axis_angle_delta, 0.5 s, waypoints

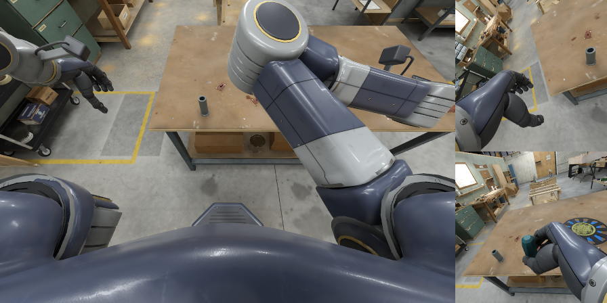R 451 -203 1084, 25 76 -60, 96 -25 9, 18, tips 16 29 124, 21 60 125, 4 63 124, -13 58 121, -27 58 109. L 420 345 1075, 0 0 -100, -98 -20 0, 66, tips 15 -6 125, 21 -87 126, 4 -88 125, -12 -88 122, -28 -90 109. Base. Head 0 64. Camera 95 1 1390, 44 0 -90, 0 -100 0

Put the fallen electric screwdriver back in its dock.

right position: 0.0 0.1 0.8; rotation: -0.51 0.30 -0.81 0.3; gripper: 0.2; thumb: 0.1 3.6 -1.6; index: -0.1 -1.9 -0.8; middle: 0.1 -1.6 -0.8; ring: 0.1 -0.2 -0.1; little: 0.0 0.0 0.0
left position: 0.0 -0.1 0.7; rotation: 0.14 0.69 0.71 0.3; gripper: 6.7; thumb: 0.0 -0.1 0.0; index: 0.0 0.0 0.0; middle: 0.0 0.0 0.0; ring: 0.0 0.0 0.0; little: 0.0 0.0 0.0
base: 0.0 0.0 0.0
head: -0.1 -0.1
